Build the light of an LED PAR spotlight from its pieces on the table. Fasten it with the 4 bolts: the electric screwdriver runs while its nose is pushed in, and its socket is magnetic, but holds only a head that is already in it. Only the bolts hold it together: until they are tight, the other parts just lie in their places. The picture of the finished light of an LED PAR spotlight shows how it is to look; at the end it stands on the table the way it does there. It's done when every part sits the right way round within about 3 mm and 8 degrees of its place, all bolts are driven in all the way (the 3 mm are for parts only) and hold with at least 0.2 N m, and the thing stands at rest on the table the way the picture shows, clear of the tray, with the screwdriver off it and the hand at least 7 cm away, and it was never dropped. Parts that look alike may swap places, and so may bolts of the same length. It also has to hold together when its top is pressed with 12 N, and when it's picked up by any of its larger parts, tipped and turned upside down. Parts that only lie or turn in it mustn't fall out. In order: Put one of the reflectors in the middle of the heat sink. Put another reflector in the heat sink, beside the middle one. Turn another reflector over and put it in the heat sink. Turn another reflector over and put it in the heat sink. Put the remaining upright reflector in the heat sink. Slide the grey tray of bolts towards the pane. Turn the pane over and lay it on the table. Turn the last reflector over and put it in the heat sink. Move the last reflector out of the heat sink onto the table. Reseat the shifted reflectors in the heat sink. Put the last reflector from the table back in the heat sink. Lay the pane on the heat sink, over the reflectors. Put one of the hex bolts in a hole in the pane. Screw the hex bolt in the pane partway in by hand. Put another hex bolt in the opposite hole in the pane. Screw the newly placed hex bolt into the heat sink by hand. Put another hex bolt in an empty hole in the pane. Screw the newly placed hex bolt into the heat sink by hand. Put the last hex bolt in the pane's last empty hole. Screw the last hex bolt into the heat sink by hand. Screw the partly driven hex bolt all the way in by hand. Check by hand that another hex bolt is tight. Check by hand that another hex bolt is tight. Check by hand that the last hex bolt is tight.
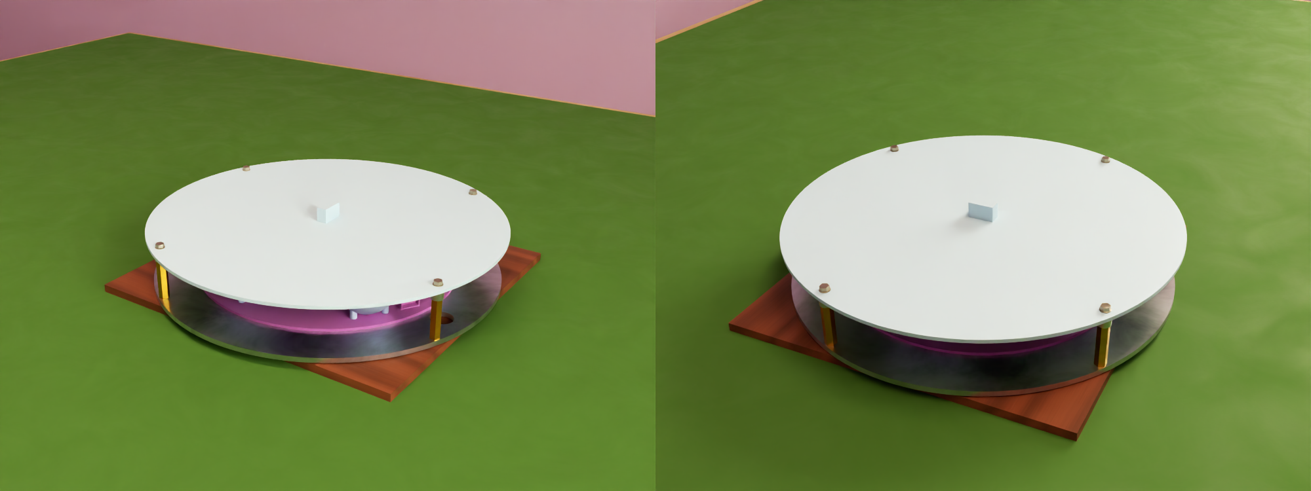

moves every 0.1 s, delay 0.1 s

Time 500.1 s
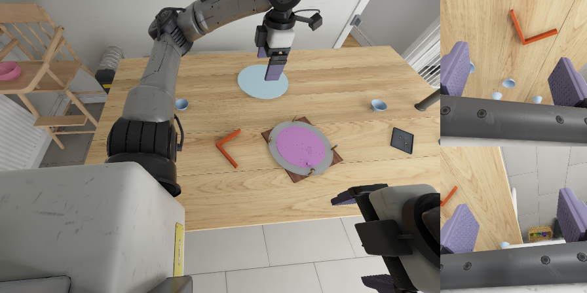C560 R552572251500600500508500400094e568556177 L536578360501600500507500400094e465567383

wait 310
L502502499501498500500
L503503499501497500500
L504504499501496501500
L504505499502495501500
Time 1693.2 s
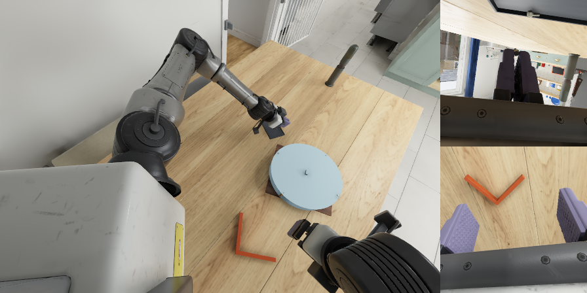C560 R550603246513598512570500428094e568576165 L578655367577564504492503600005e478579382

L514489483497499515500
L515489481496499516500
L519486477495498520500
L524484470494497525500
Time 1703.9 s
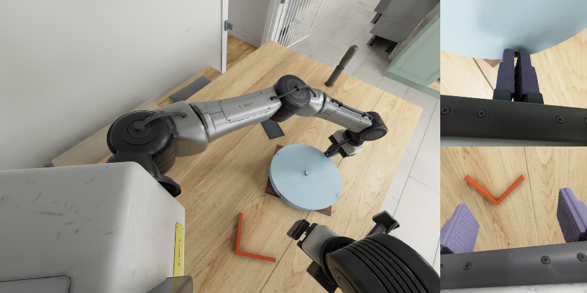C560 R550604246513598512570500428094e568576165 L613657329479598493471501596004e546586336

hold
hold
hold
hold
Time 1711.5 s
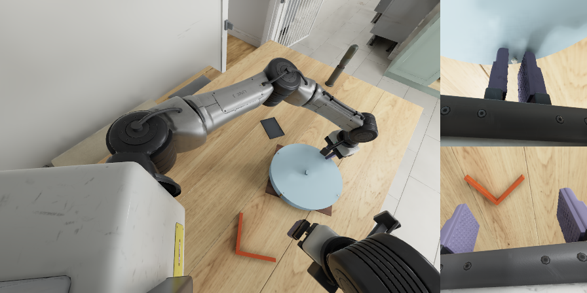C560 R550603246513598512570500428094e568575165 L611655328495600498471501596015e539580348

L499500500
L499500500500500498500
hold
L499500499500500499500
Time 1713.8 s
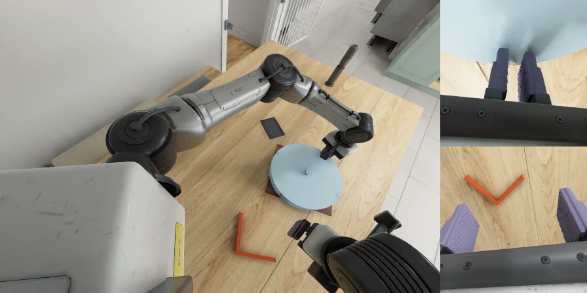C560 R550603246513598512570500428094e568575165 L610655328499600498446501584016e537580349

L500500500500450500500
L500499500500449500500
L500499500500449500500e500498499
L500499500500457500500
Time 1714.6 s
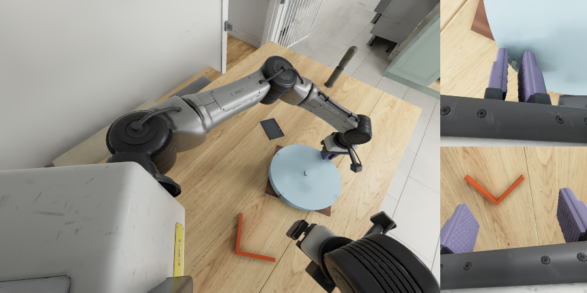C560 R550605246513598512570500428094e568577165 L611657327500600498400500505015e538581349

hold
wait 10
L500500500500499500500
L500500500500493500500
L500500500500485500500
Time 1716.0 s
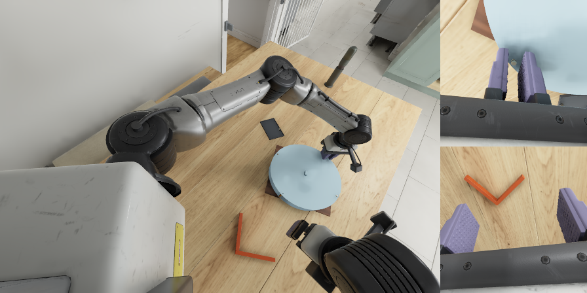C560 R550605246513598512570500428094e568577165 L610657327500600498400500504015e537580349

L500500500500470500500
L500500500500456500500
L500500500500449500500e500497500
L500500500500448500500
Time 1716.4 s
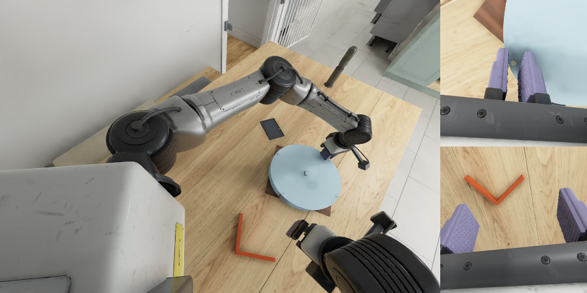C560 R550605246513598512570500428094e568577165 L611657327501600498409500458016e537581349

L500499500500448500500
L500500500500448500500e500498500
L500500500500448500500
L501500500500448500500
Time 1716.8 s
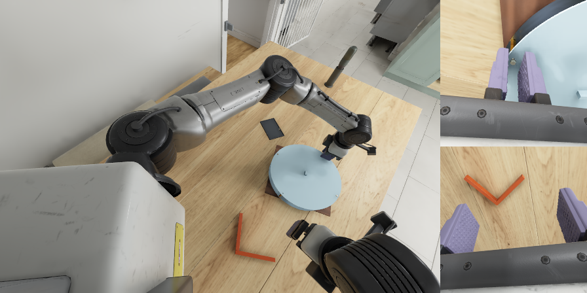C560 R550604246513598512570500428094e568577165 L611657327502600499463500407016e538579349

L500500500500448500500e501499499
L499500500500448500500
L500500500500448500500
L499501500500447500500e501499500
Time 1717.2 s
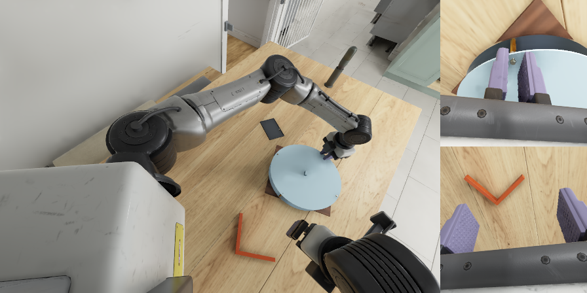C560 R550605246513598512570500428094e568577164 L611657328502600501535500406016e538580349

L500500500500448500500
L500499500500448500500
L500500500500448500500e501497500
L499501500500448500500
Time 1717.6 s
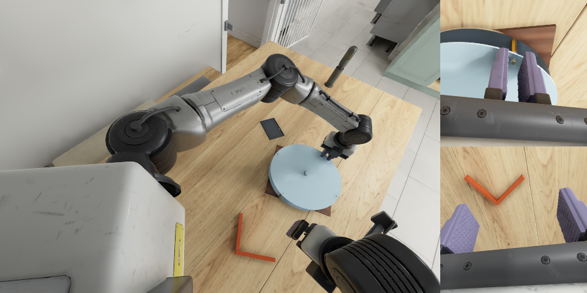C560 R550604246513598512570500428094e568577165 L611656328500600501590500456016e538579349

L500500500500448500500
L500499500500448500500e500497499
L500500500500448500500
L500500500500452499500
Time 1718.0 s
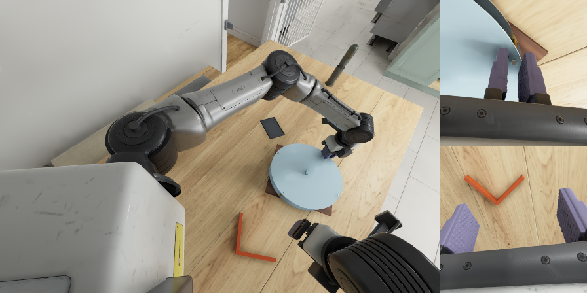C560 R550603246513598512570500428094e568576165 L610656328499600501596500528016e538577348

L500501501500469500500
L500500500500487500500
hold
hold
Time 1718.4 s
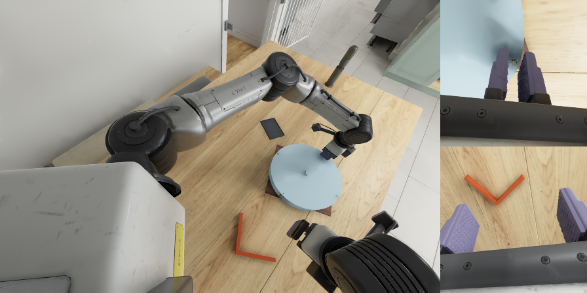C560 R550604246513598512570500428094e568576165 L610656328499600501579500562015e538578349

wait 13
L500500501
L500500501500500500484
hold
hold
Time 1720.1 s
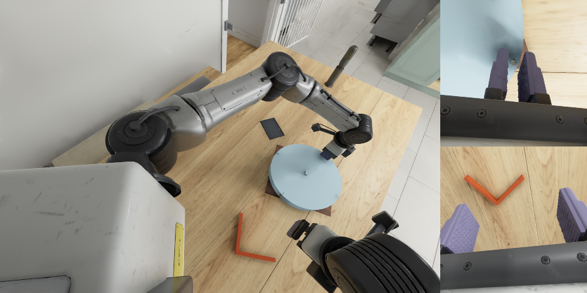C560 R550604246513598512570500428094e568576165 L610656329499600501579500562015e538578349

hold
hold
hold
L500501500500507500500
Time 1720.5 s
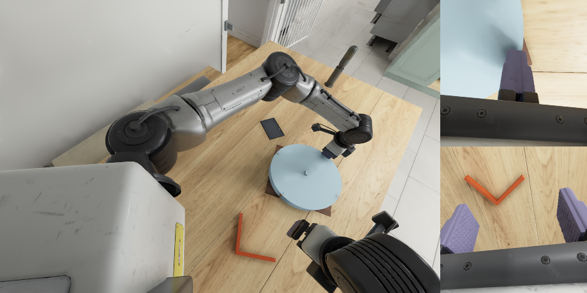C560 R550604246513598512570500428094e568576165 L610656329499600501579500562000e538578349

L500501500500527500500e501499499
L500502500500546500500
L500502500500555500500
L500502500500556500500e500502500
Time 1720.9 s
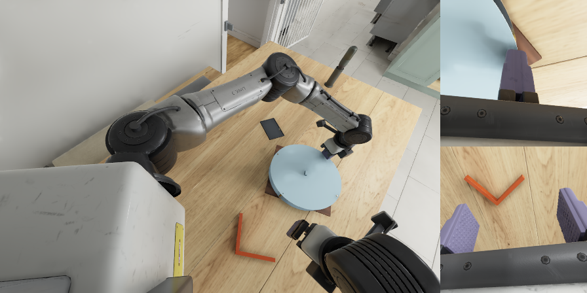C560 R550604246513598512570500428094e568577165 L611657329500600501599500511000e538579349

L500502500500556500500
L499502500500556500500
L499502500500556500500e500502500
L499502500500556500500
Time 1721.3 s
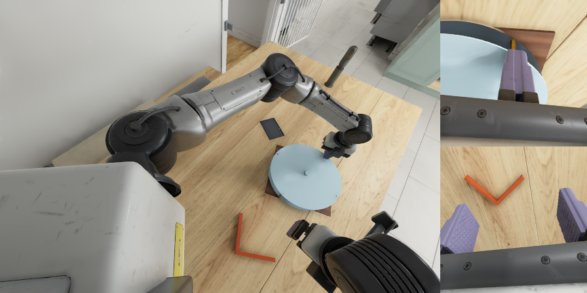C560 R550604246513598512570500428094e568576165 L611657328501600501577499437000e538579349

L499502500500556500500
L499502500500557500500e500502499
L499503500501557500500
L500503499501556500500
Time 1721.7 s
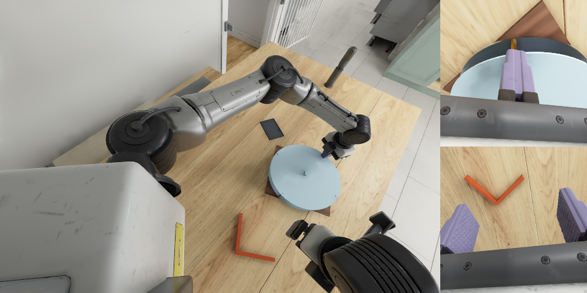C560 R550606246513598512570500428094e568578164 L611659328502600500508500400000e537581349

L499503499500556500500
L498503500500556501500e501501500
L499503500500556501500
L499503500501557500500
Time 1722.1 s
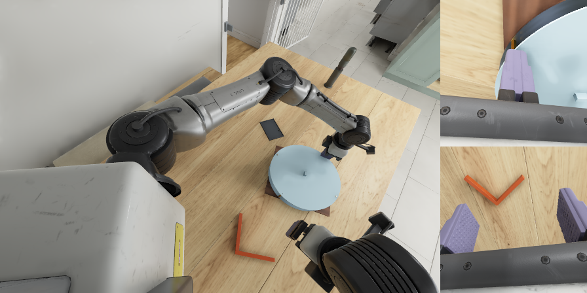C560 R550605246513598512570500428094e568577164 L611657327501600498434500425000e538580349

L499503500500556500500e500501500
L499503500500556500500
L499503500500557500500
L499503500500556500500e500501499
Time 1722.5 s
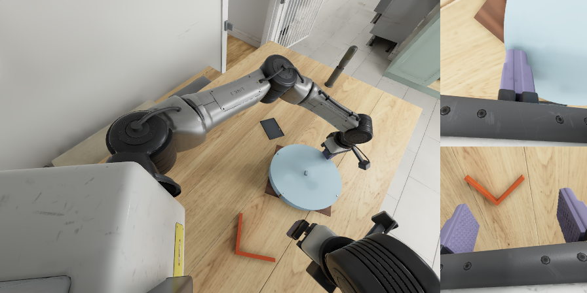C560 R550604246513598512570500428094e568576165 L611656327501600498400500496000e537580349

L499503500500556500500
L499503500501556500500
L499503500500557500500e500502500
L499503501500556500500
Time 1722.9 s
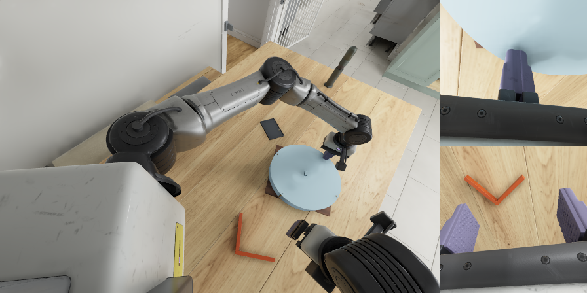C560 R550605246513598512570500428094e568577165 L610657327499600498428501570000e537581349

L500503501500556500500
L500503501500550500516e500501499
L500503501500530500500
hold
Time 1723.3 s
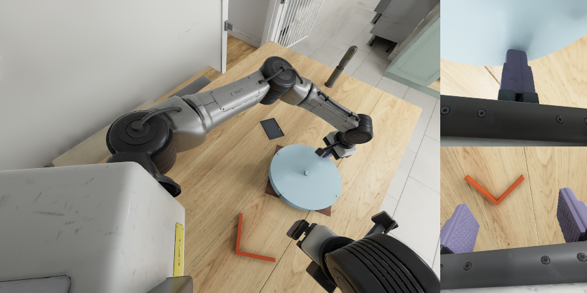C560 R550604246513598512570500428094e568576165 L610657328498600499486501599000e537581349

hold
hold
hold
L500499499500494499500
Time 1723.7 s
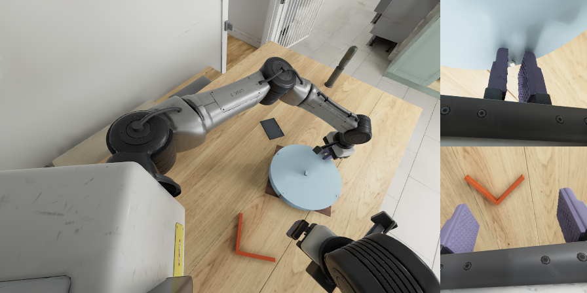C560 R550604246513598512570500428094e568576165 L610658328498600499486501599016e538581349

L500498500500477500500
L500499500500460500500
L500500500500452500500e501498499
L500500500500452500500
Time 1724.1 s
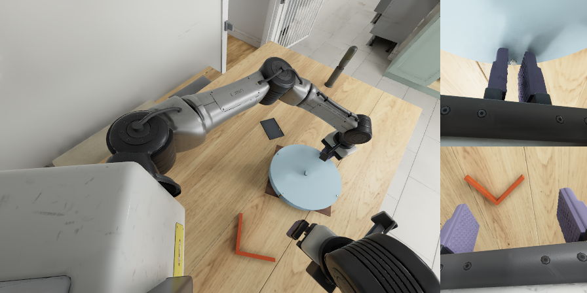C560 R550605246513598512570500428094e568577165 L610658328499600498443501582016e537582349

L500499500500452500500
L500500499500451500500
L500500500500451500500e501498500
L500500500500451500500
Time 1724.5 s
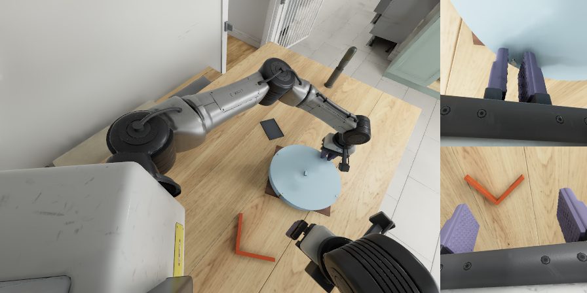C560 R550605246513598512570500428094e568577164 L610658327500600498403501526016e537582349

L500499500500452500500
L500500500500452500500e501498499
L500500500500451500500
L501500500500457500500
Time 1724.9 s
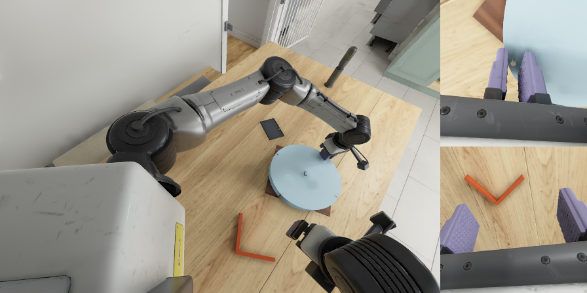C560 R550605246513598512570500428094e568577164 L611658327502600498409501458016e537581349

L500501500500475501500
hold
L500499500500499500500
hold
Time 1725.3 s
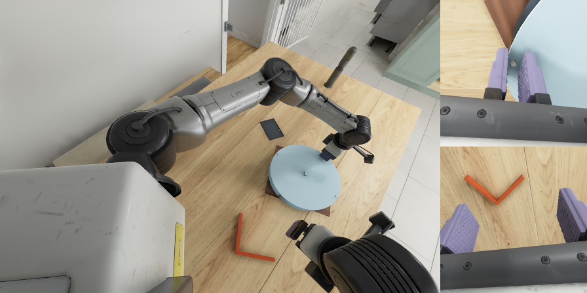C560 R550605246513598512570500428094e568577164 L611658327501600499421500439016e537582349

L500500500
hold
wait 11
L500500500500497500500
L500500500500491500500
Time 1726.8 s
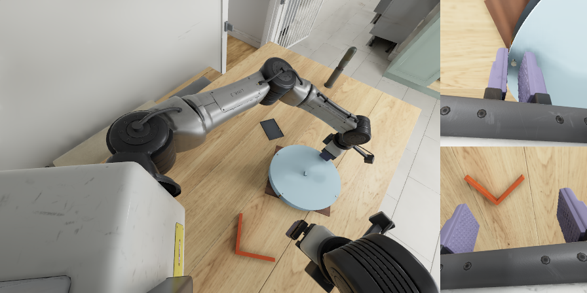C560 R550605246513598512570500428094e568577164 L611658327501600499421500438016e537582349

L500500500500481500500
L499500500500465500500e501496501
L499500500500453500500
L500499501500448500500
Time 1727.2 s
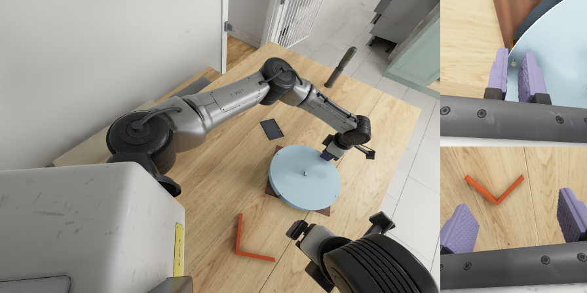C560 R550604246513598512570500428094e568577165 L611657327502600499448500414016e538579349

L500499501500447500500
L500501500500447500500e501498499
L500501500500447500500
L501500500500448500500
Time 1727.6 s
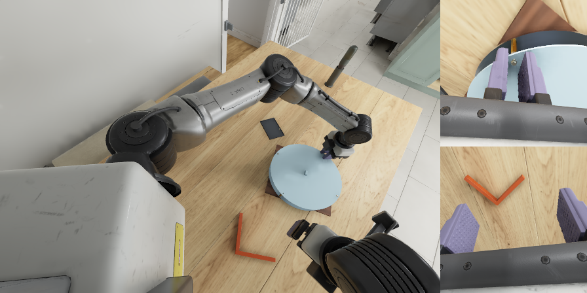C560 R550604246513598512570500428094e568576165 L611657328502600500522500402016e538579349

L500500500500448500500e501498499
L500500500500447500500
L500499500500447500500
L500500500500447500500e501498500
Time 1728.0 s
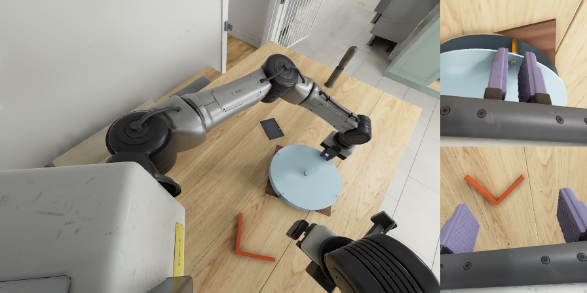C560 R550605246513598512570500428094e568577165 L611657328501600501582500443016e538579349

L500500500500447500500
L500500500500448500500
L500499500500448500500
L500500500500448500500e501497499
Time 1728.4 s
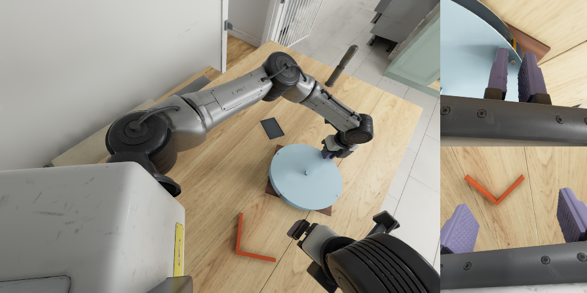C560 R550603246513598512570500428094e568576165 L611656329500600501599500515016e538578349

L500500500500455500500
L501500500500474499500
L500501500500491500500
hold
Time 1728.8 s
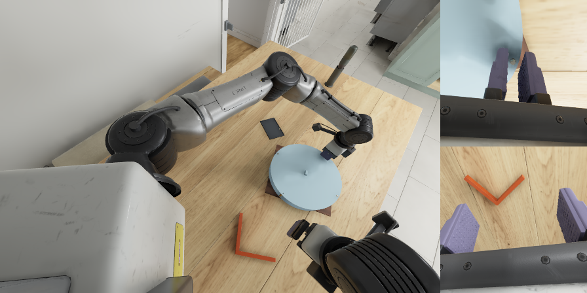C560 R550604246513598512570500428094e568576165 L611656328500600500579500562016e538577348

hold
hold
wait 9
L500500500500500500484
hold
